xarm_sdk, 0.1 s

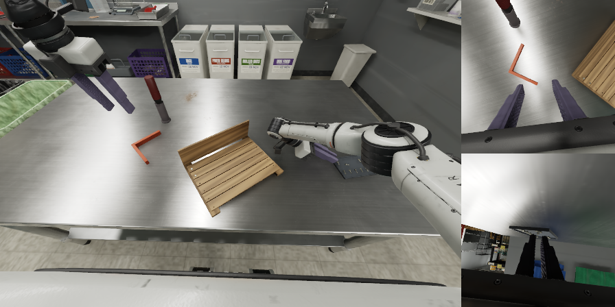R 523 -383 33, -16 -89 -42, 98 -18 1, 11. L 514 329 255, 20 -4 -98, -17 -98 1, 56. Base. Head 2 51. Camera 146 2 508, 63 2 -78, 3 -100 0
right.set_servo_cartesian([523.0, -383.3, 33.5, 179.2, 65.4, 78.8])
right.set_gripper_position(73)
left.set_servo_cartesian([513.9, 329.2, 255.1, 179.6, -11.9, -10.0])
left.set_gripper_position(373)
base.move(0.0, 0.0, 0.0)
head.move(1.7, 50.9)

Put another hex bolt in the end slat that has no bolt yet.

right.set_servo_cartesian([522.5, -384.9, 33.5, 179.2, 65.4, 78.8])
head.move(1.6, 50.9)
